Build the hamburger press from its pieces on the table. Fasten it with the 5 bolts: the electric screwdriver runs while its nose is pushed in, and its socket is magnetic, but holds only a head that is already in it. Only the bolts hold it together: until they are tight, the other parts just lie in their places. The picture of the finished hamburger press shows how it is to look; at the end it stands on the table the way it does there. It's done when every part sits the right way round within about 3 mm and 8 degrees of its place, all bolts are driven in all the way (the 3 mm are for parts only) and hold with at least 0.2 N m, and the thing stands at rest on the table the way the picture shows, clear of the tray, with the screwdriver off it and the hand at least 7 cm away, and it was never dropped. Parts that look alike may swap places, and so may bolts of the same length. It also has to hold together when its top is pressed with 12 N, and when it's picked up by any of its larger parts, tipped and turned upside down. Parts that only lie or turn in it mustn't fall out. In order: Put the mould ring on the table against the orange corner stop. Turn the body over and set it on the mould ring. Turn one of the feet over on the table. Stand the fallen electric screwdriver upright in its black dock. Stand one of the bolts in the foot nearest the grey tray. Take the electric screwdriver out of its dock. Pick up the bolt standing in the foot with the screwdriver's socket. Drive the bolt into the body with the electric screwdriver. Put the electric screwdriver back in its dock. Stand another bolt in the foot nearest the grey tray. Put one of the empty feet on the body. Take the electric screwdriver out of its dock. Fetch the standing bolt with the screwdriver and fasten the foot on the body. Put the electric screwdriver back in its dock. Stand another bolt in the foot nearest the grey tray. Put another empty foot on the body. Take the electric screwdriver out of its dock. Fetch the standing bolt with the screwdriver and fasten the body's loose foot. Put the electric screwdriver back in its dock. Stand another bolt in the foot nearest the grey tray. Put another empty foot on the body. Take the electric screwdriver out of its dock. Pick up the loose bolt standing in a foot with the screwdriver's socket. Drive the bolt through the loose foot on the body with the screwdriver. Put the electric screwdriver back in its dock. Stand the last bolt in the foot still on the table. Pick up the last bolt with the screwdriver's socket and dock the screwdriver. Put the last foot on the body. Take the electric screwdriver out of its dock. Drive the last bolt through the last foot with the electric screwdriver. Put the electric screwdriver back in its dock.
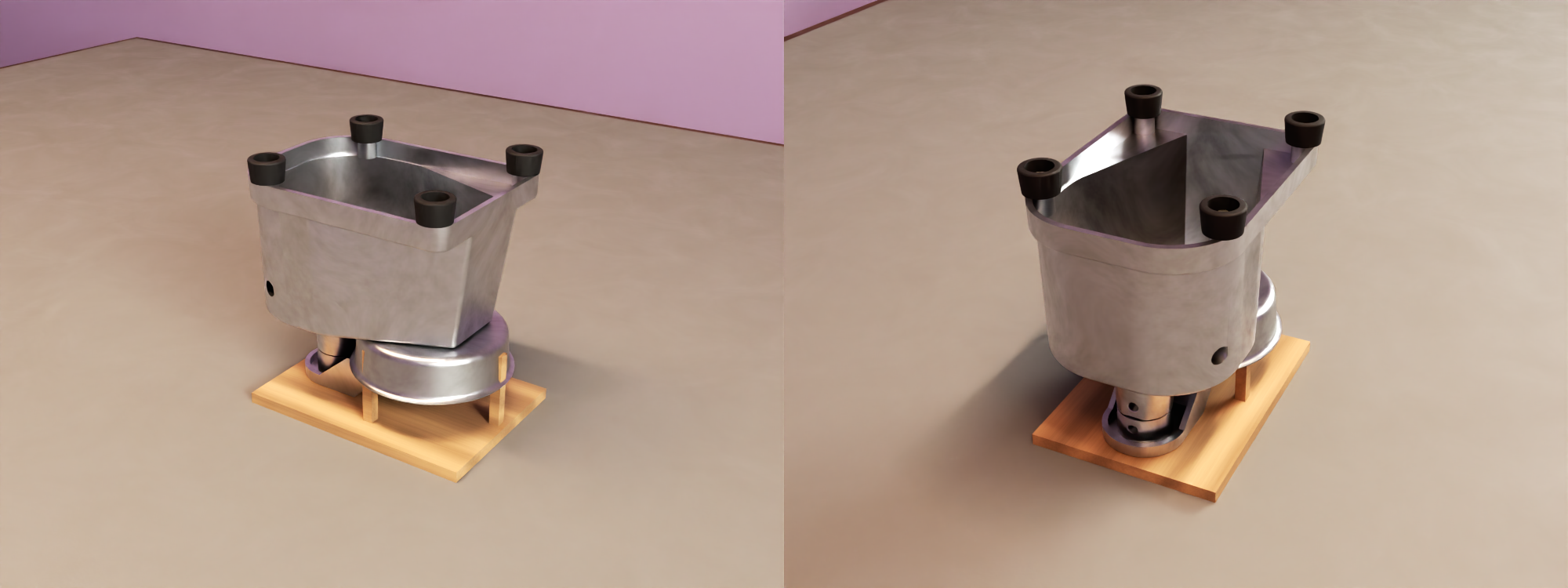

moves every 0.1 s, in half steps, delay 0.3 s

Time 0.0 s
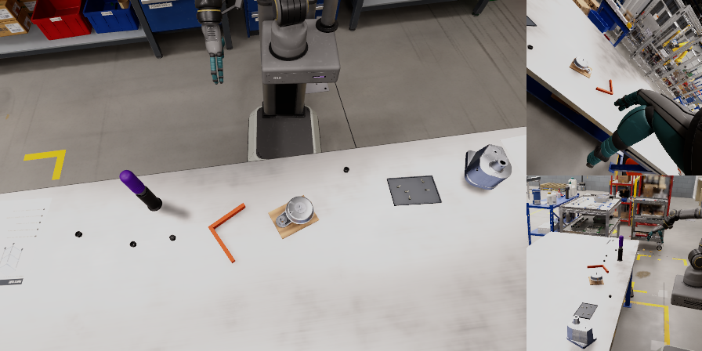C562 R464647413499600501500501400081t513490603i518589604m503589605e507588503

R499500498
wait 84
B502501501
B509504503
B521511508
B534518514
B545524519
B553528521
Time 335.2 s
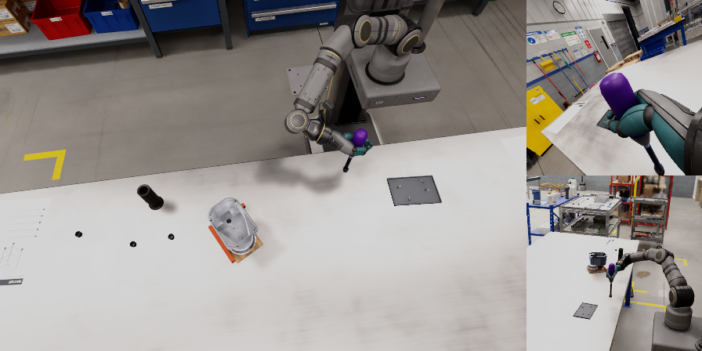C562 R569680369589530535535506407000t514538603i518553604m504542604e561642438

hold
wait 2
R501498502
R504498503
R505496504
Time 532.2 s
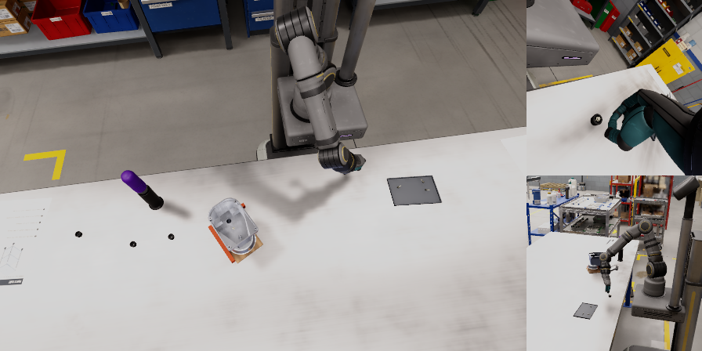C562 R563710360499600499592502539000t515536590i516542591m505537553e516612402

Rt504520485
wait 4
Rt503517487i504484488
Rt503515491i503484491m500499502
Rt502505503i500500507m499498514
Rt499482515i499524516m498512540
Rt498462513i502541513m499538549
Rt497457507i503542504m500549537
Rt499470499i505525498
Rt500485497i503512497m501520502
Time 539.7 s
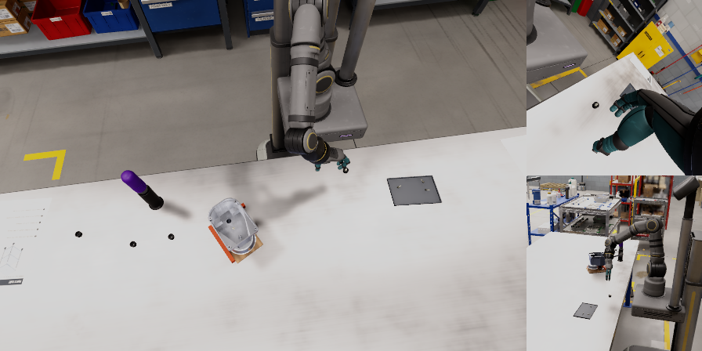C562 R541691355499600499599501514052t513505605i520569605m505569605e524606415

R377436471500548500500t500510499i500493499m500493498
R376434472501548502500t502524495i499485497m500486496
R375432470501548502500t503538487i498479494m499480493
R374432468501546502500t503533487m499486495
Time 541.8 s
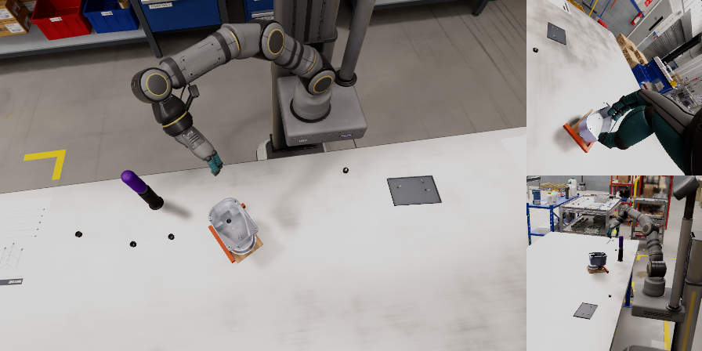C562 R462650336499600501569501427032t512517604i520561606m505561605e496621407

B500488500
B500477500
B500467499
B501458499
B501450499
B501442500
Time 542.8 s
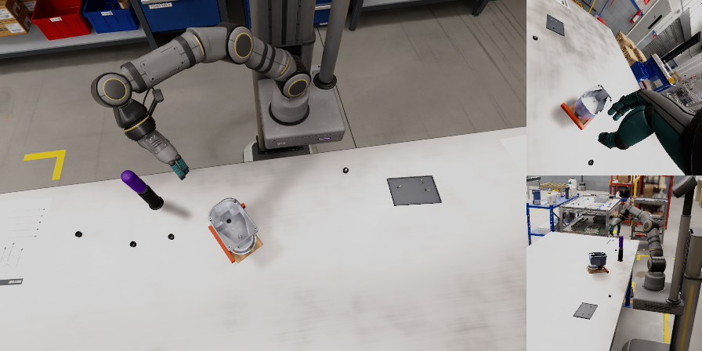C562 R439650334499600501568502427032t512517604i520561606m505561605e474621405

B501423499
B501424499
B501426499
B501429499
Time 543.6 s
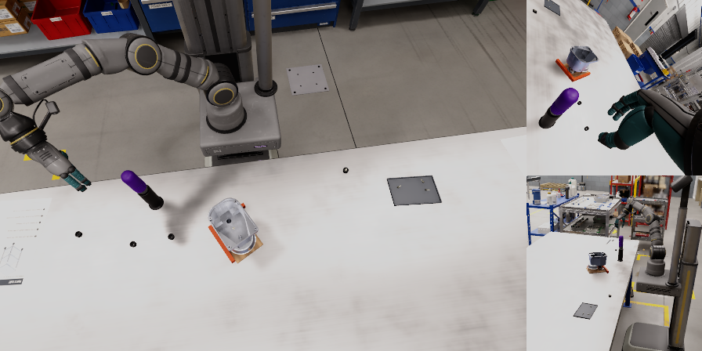C562 R381650328499600501568501427032t512517604i520561606m505561605e416621398

B501464500
B500474499
B500484500
hold
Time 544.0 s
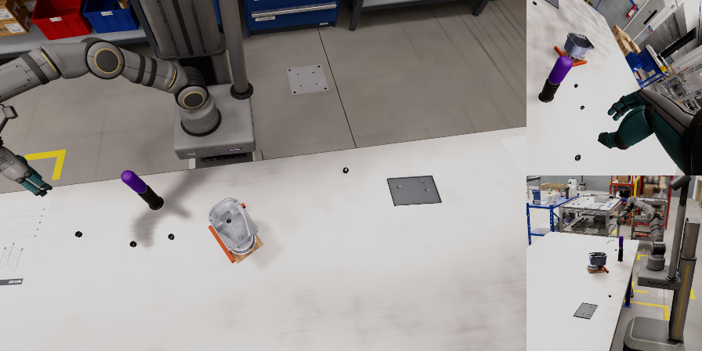C562 R359650325499600501568501427032t512517604i520561606m505561605e394621396

hold
hold
hold
hold
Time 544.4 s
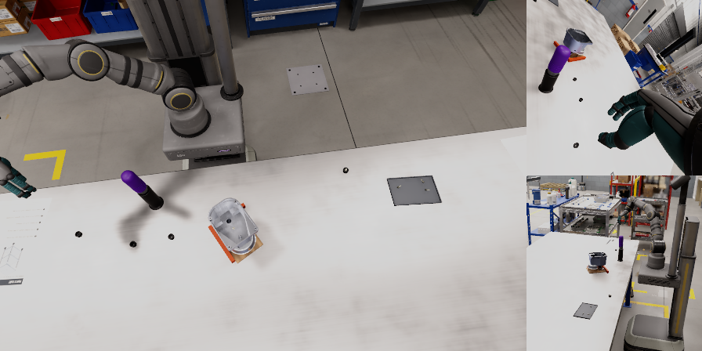C562 R352650325499600501568501427032t512517604i520561606m505561605e387621395

hold
hold
hold
hold
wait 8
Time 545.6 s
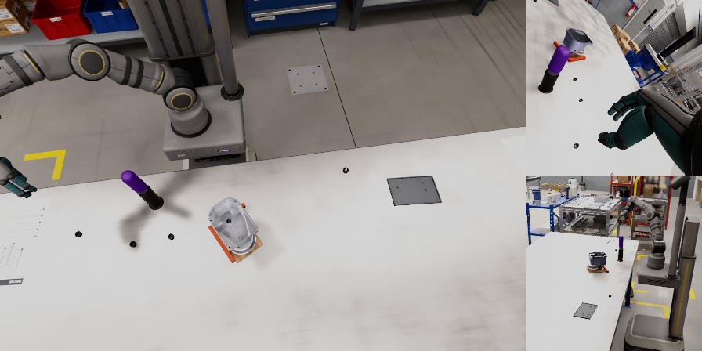C562 R352650325499600501568501427032t512517604i520561606m505561605e387621395

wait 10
R499502494
R497510486
R492542477
R488580470500498500500
R486612466
R486628466
R488634465
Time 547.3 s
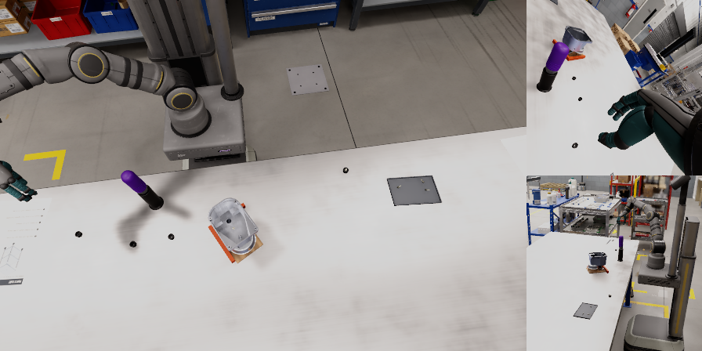C562 R351653323499600501568501427032t512517604i520561606m505561605e386622394

R490638469
R491638471
R491638471498498501500
R492628473
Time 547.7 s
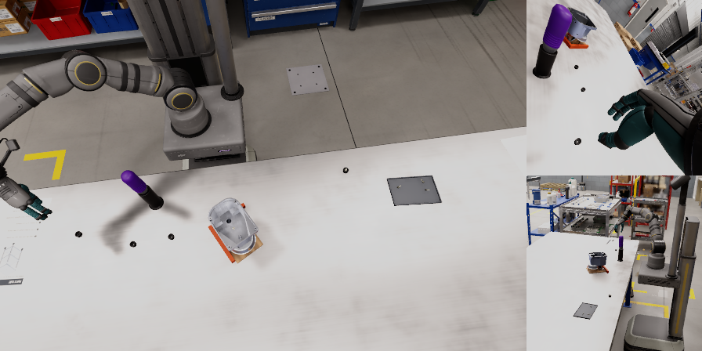C562 R349673317499600501569501427032t512517604i520561606m505561605e383626392

R492618477
R494598485
R497578490
R500550496
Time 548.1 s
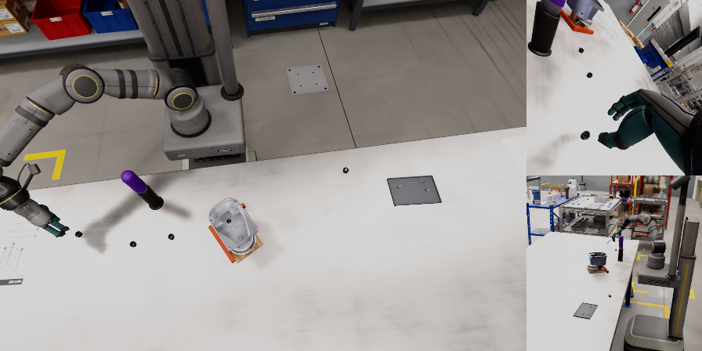C562 R348695313499600501569501428032t512517604i520561606m505561605e379634389

R501526497
hold
R500502500
hold
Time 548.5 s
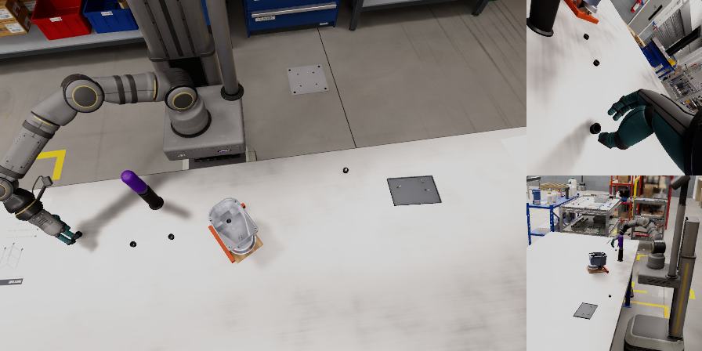C562 R347707311499600500569501428032t512517604i520561606m505561605e376640386

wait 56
R501504502
R501508502
R502516504
R503522505
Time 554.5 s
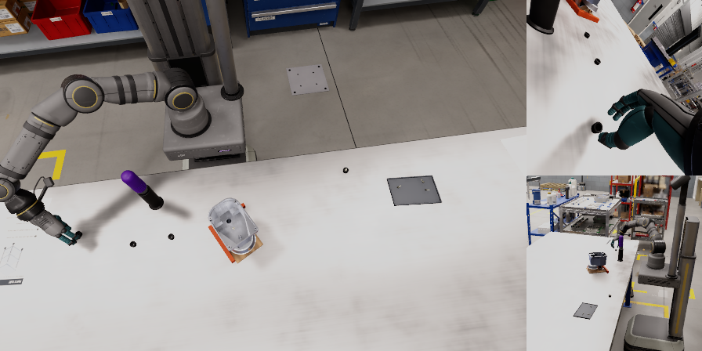C562 R347708311499600500569501428032t512517604i520561606m505561605e376640386

R504526507
R503524510
R505520509
R501516506
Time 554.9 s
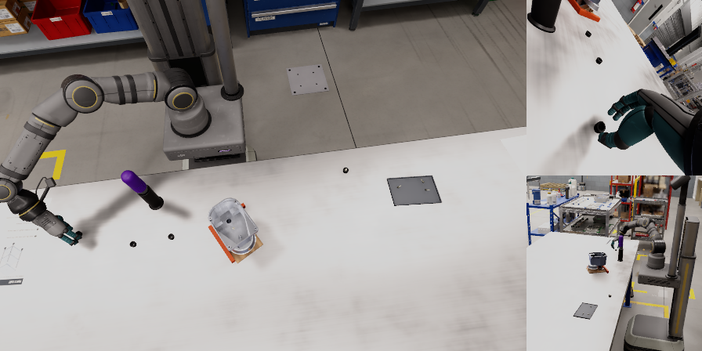C562 R347710312499600500569501428032t512517604i520561606m505561605e375641386

R502510504
hold
hold
hold
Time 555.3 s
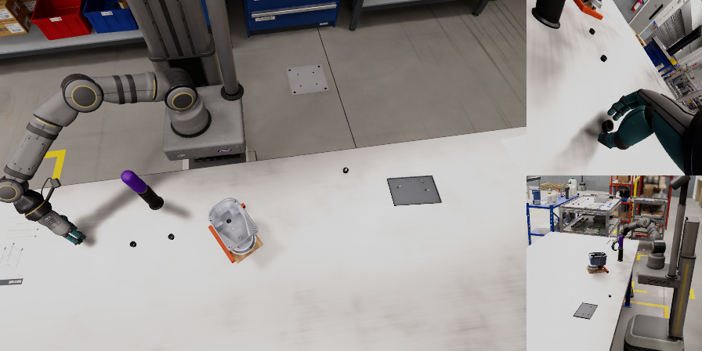C562 R348713313499600500569501428032t512517604i520561606m505561605e375641387

Rt500505500i500495500m500496500
Rt500506500i500494500m500495500
Rm500495500
Rt500505500i500493499m500495500
Rt500504500i500493499m500495500
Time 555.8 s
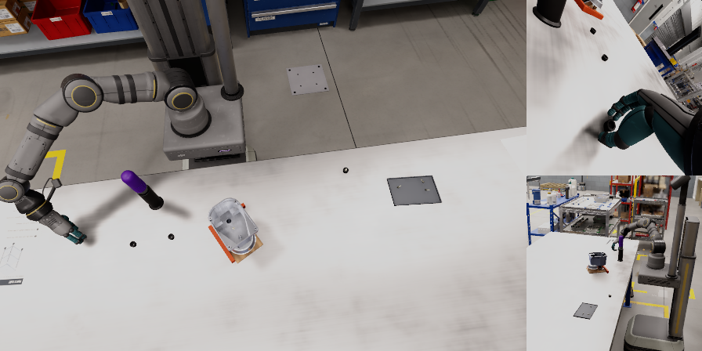C562 R348714313499600500569501428029t512519604i520561606m505560605e375641387

Rt500504500i500493500m500495500
Rt500504500i500495500m500494500
Rt500505500i500495500m500494500
Rt500500499i500494500m500499500
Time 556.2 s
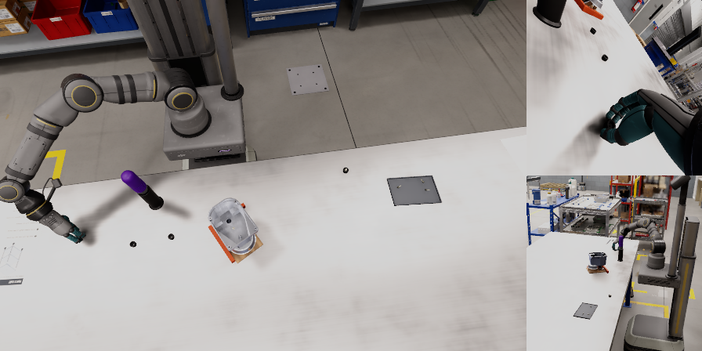C562 R348714314499600500569501428016t513524605i520553605m505554606e375641387

Ri500494500m500500499
Ri500494500
Rt500506499i500499499m500496499
hold
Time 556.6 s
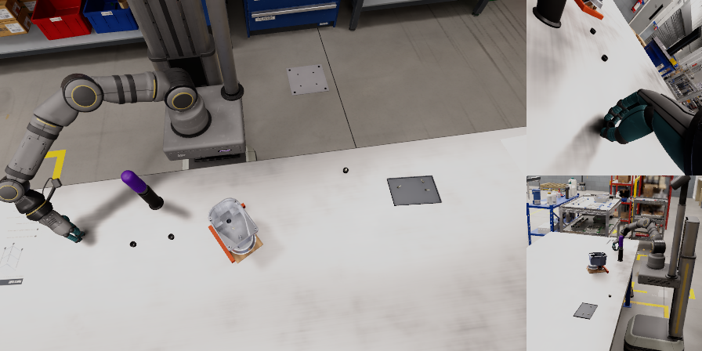C562 R348714313499600500569501428012t513525605i520548606m505552606e375641387

hold
hold
hold
hold
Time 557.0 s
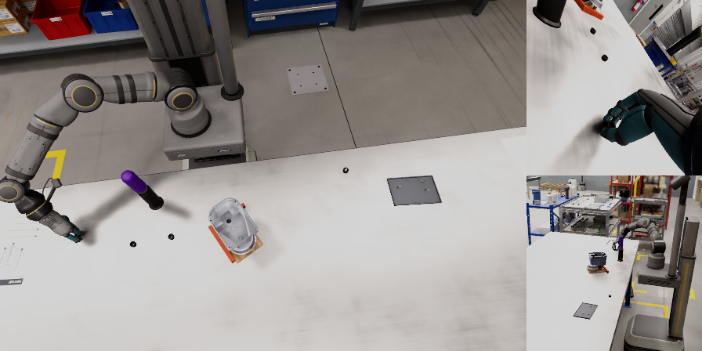C562 R348714313499600500569501428010t513526604i520546605m506552606e375641387

hold
hold
Ri499499500
hold
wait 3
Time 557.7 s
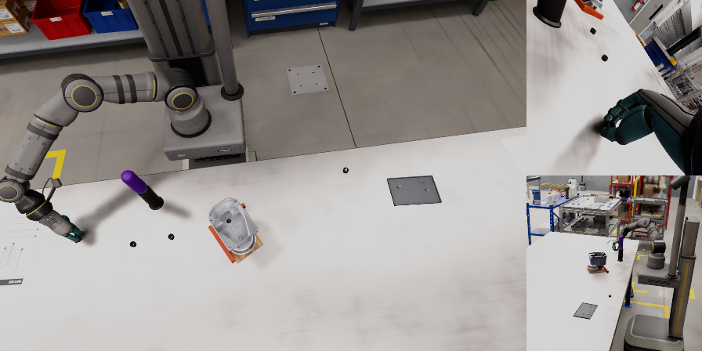C562 R348714314499600500569501428011t513526605i520546605m506552606e375641387

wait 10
R500500500
R500496500
R500492500
R500488500t500504499
R500484500
R500482500
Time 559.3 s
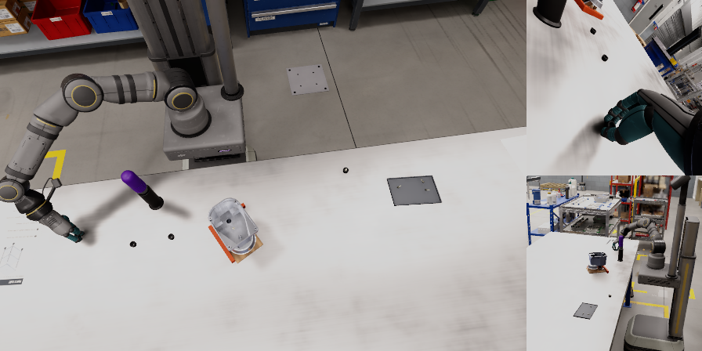C562 R348714314499600500569501428011t513526605i520546606m506552606e375641387

R502472499
R506456499
R519434497
R536412494
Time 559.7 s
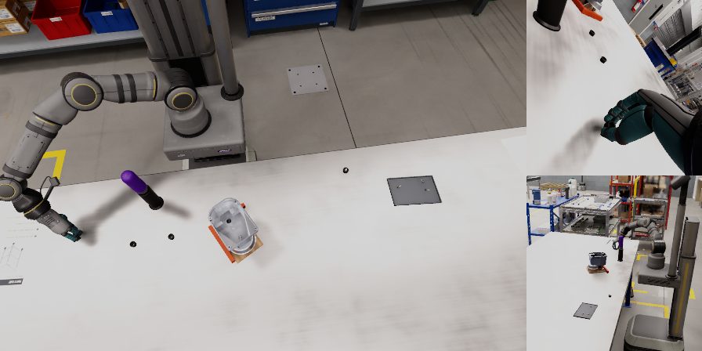C562 R348711314499600500569501428011t513526605i520546606m506552606e375640388

R554402491502502499500
R569398490
R577402488500502500500
R584406487500502500500
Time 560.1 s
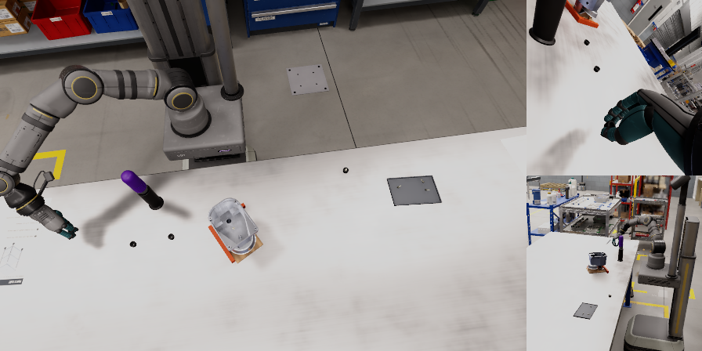C562 R351701313499600500569501428011t513526605i520546606m506552606e377635389

R582414488
R577420486
R566432487
R553444489
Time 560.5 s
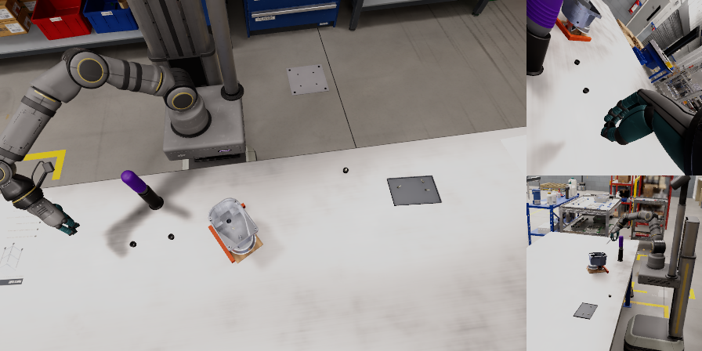C562 R363685311498600500568501427011t513526605i520546606m506552606e385624392

R536462494
R520478496
hold
hold
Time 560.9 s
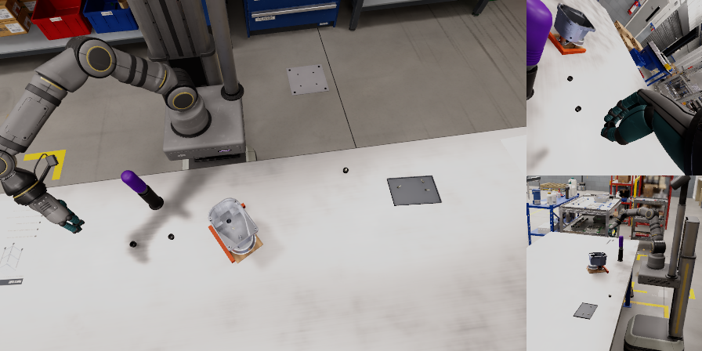C562 R373675309498600500568501427011t513526605i520546606m506552606e393618393

R500500500500502500500
R500500500
hold
hold
B500502500
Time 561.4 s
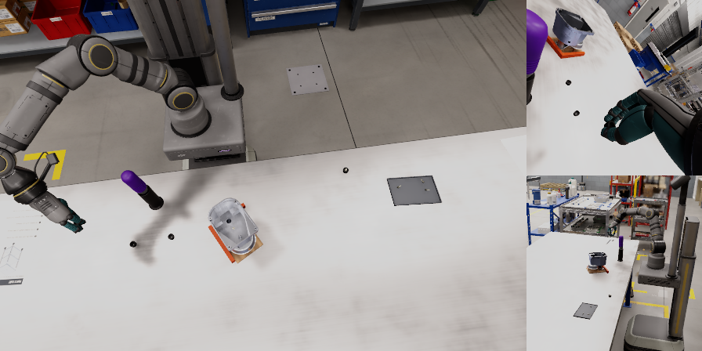C562 R375673309499600500568501427011t513526605i520546606m506552606e394617394

B500510500
B499523500
B499536500
B499548500
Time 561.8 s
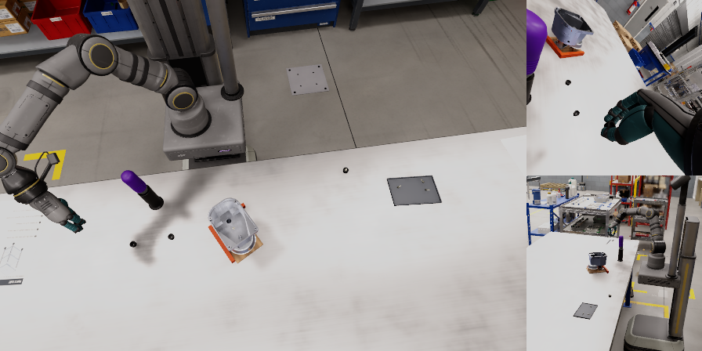C562 R375673309499600500567501426011t513526605i520546606m506552606e395616394

B499557500
B499565500
B498569500
B498571500
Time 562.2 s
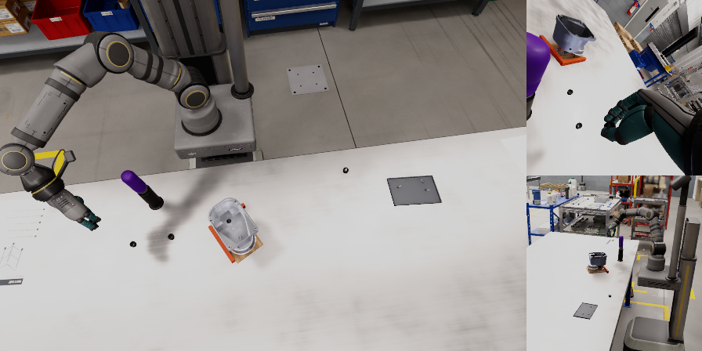C562 R387673311499600500567501426011t513526605i520546606m506552606e407616395

B498570500
B499567500
B499561500
B499552500
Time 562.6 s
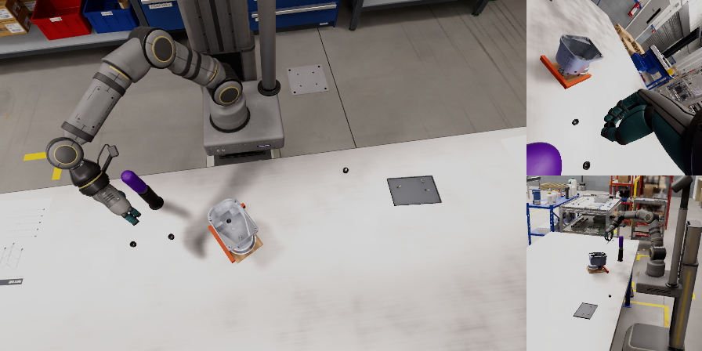C562 R413673314499600500567501426011t513526605i520546606m506552606e433616399

B499541500
B499528500
B500515500
hold
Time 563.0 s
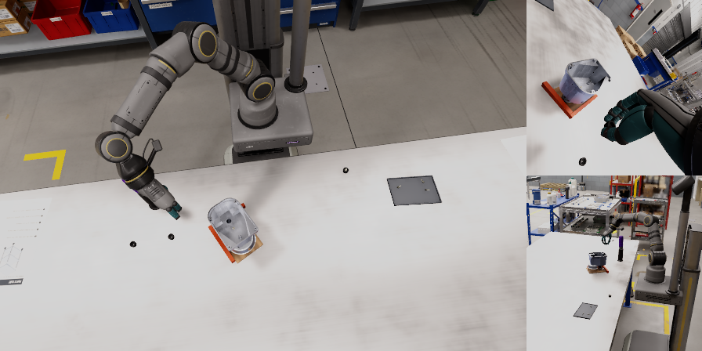C562 R438673317498600500567501426011t513526605i520546606m506552606e457616401

hold
hold
hold
hold
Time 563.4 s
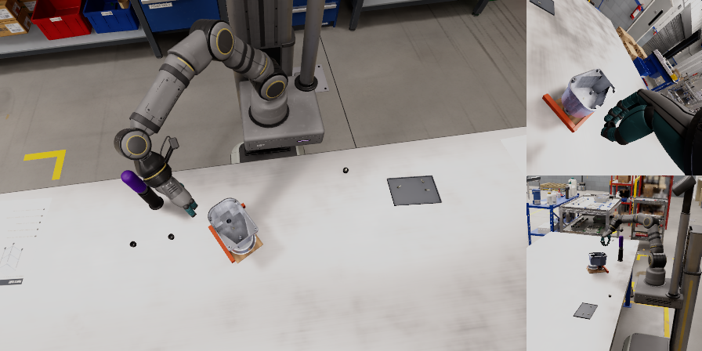C562 R446673318498600500567501426011t513526605i520546606m506552606e465616402

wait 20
R505492497
R512482493500498500500
R527492487500496500500
R543520483
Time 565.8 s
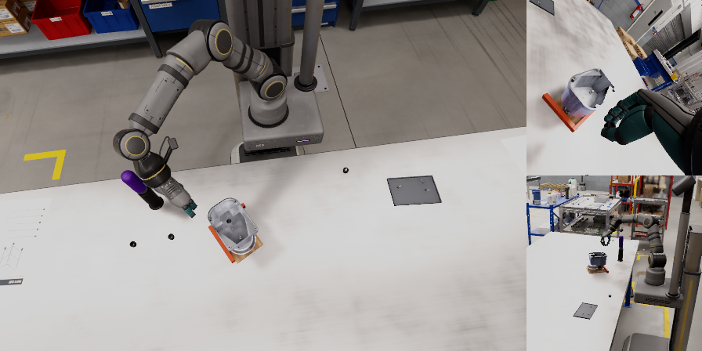C562 R445673317499600500567501426011t513526605i520546606m506552606e465616402

R555540484500496500500
R557538487
R544524492
R528510496
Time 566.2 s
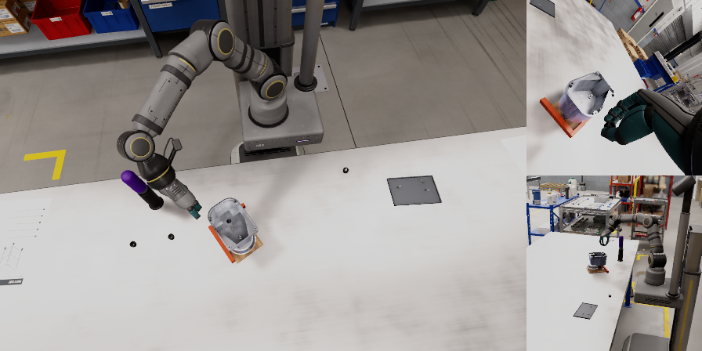C562 R450673316499600500569501427011t513526605i520546606m506552606e466616402

R512504498
hold
hold
hold
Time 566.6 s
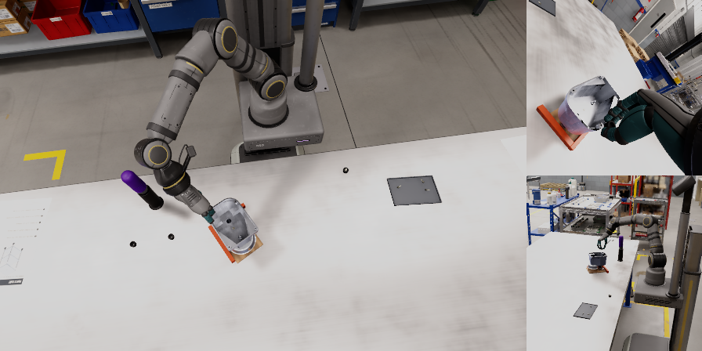C562 R456677314498600500569501428011t513526605i520546606m506552606e468615402

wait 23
R500502500
R502506499
R505510497
R507516496
R509518495
R505520497
